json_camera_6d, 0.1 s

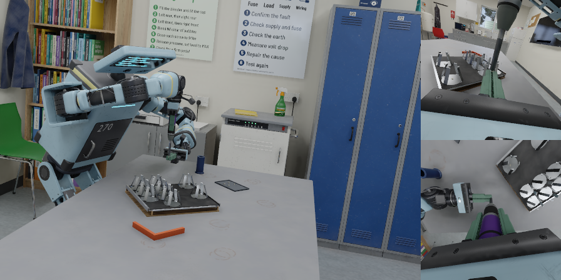R -178 -58 2121, -10 97 20, -2 20 -98, 33. L -193 84 2159, -23 16 -96, -97 -15 21, 2. Base. Camera 649, 11 -97 -20
{"right": {"position": [-0.178, -0.058, 2.121], "rotation": [0.995, 0.104, 0.004, -0.018, 0.202, -0.979], "gripper": 0.033}, "left": {"position": [-0.193, 0.084, 2.159], "rotation": [0.109, -0.976, -0.189, -0.967, -0.148, 0.209], "gripper": 0.002}, "base": [0.000, 0.000, 0.000]}

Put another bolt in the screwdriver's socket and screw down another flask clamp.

{"right": {"position": [-0.178, -0.059, 2.120], "rotation": [0.995, 0.097, 0.038, 0.017, 0.206, -0.978], "gripper": 0.000}, "left": {"position": [-0.194, 0.083, 2.159], "rotation": [0.109, -0.977, -0.186, -0.966, -0.148, 0.211], "gripper": 0.000}, "base": [0.000, 0.000, 0.000]}
